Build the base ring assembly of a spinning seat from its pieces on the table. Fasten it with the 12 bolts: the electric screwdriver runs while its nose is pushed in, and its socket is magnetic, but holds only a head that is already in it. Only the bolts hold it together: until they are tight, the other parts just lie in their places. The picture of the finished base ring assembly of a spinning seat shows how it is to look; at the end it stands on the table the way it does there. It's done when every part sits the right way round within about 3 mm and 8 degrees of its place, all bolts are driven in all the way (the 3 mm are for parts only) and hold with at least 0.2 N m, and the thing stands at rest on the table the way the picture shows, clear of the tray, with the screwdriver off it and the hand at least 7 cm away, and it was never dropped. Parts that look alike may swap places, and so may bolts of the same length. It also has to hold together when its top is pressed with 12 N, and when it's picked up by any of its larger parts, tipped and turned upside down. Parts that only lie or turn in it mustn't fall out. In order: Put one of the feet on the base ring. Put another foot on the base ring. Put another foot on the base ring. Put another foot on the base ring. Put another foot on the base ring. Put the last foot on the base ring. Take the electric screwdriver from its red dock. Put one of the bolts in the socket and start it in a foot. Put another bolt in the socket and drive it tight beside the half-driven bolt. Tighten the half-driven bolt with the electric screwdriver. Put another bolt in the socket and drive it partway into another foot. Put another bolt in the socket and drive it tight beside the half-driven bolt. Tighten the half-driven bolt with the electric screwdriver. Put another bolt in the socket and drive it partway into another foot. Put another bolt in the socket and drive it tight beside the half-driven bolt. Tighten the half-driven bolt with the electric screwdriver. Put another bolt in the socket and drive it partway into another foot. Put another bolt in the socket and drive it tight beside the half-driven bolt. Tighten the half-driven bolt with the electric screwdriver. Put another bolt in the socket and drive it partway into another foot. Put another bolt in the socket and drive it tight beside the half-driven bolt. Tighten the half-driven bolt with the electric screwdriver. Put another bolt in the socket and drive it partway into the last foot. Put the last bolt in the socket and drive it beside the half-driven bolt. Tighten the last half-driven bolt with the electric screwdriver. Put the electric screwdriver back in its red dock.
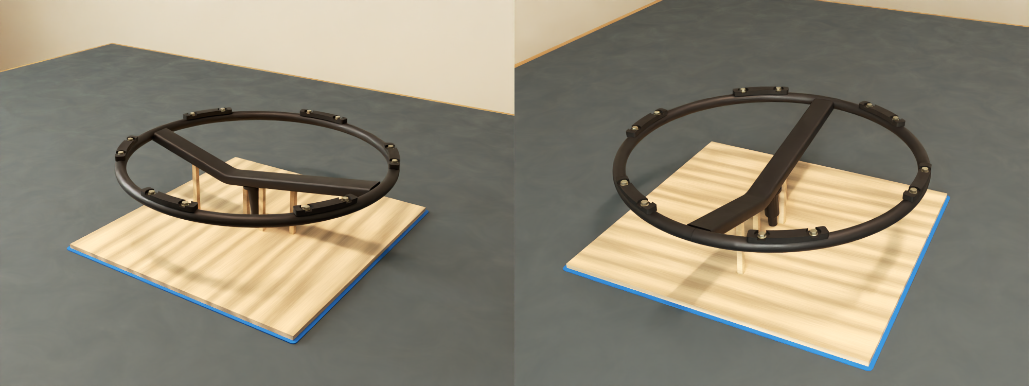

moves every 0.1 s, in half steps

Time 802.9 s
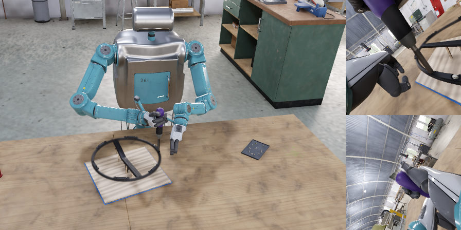C531 R509698579593462498499504400000t564597578i521531580m505528566e400719631 L511745570487593466505535594004t518466606i518439608m506456574e556731667

hold
hold
R500510500
hold
hold
